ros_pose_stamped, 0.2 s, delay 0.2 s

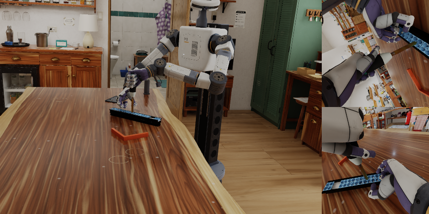R 661 75 57, 4 71 -70, 100 -6 0, 21, tips 17 22 106, 17 72 107, 6 44 74, -10 40 66, -21 39 59. L 710 132 188, 81 44 -39, -43 90 11, 0, tips 67 -95 78, 21 -32 80, 6 -27 66, -11 -25 58, -27 -27 53. Base. Camera 1687 1488 574, -64 -72 -28, -76 65 5
right_pose: {position: {x: 0.6607, y: 0.0747, z: 0.0568}, orientation: {x: -0.672, y: -0.632, z: -0.279, w: 0.266}}
right_gripper: {position: 0.0212}
right_thumb: {thumb_x: 0.0167, thumb_y: 0.0218, thumb_z: 0.1061}
right_index: {index_x: 0.0168, index_y: 0.0724, index_z: 0.1074}
right_middle: {middle_x: 0.0065, middle_y: 0.0437, middle_z: 0.0740}
right_ring: {ring_x: -0.0101, ring_y: 0.0402, ring_z: 0.0659}
right_little: {little_x: -0.0212, little_y: 0.0394, little_z: 0.0591}
left_pose: {position: {x: 0.7096, y: 0.1320, z: 0.1879}, orientation: {x: -0.155, y: 0.820, z: 0.167, w: 0.525}}
left_gripper: {position: 0.0000}
left_thumb: {thumb_x: 0.0666, thumb_y: -0.0954, thumb_z: 0.0780}
left_index: {index_x: 0.0212, index_y: -0.0319, index_z: 0.0804}
left_middle: {middle_x: 0.0057, middle_y: -0.0267, middle_z: 0.0655}
left_ring: {ring_x: -0.0108, ring_y: -0.0254, ring_z: 0.0583}
left_little: {little_x: -0.0271, little_y: -0.0275, little_z: 0.0532}
base: {forward: 0.0000, left: 0.0000, turn_left: 0.000}

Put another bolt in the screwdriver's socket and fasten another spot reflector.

right_pose: {position: {x: 0.6601, y: 0.0746, z: 0.0570}, orientation: {x: -0.672, y: -0.633, z: -0.280, w: 0.266}}
right_gripper: {position: 0.0213}
right_thumb: {thumb_x: 0.0167, thumb_y: 0.0218, thumb_z: 0.1060}
right_index: {index_x: 0.0168, index_y: 0.0725, index_z: 0.1074}
right_middle: {middle_x: 0.0065, middle_y: 0.0436, middle_z: 0.0736}
right_little: {little_x: -0.0218, little_y: 0.0395, little_z: 0.0585}
left_pose: {position: {x: 0.7077, y: 0.1333, z: 0.1862}, orientation: {x: -0.156, y: 0.821, z: 0.166, w: 0.524}}
left_thumb: {thumb_x: 0.0645, thumb_y: -0.0952, thumb_z: 0.0800}
left_index: {index_x: 0.0216, index_y: -0.0312, index_z: 0.0756}
left_middle: {middle_x: 0.0052, middle_y: -0.0301, middle_z: 0.0609}
left_ring: {ring_x: -0.0109, ring_y: -0.0284, ring_z: 0.0543}
left_little: {little_x: -0.0267, little_y: -0.0281, little_z: 0.0522}
